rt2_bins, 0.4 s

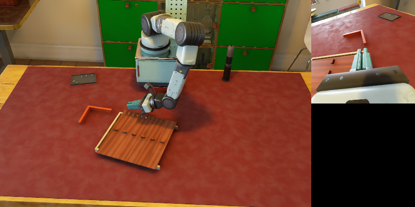R 299 -137 83, -24 -89 -39, -97 26 0, 6. Camera 1525 58 1129, -77 -4 -64, -5 100 -1

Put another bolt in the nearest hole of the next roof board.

0 148 187 125 99 134 208 255
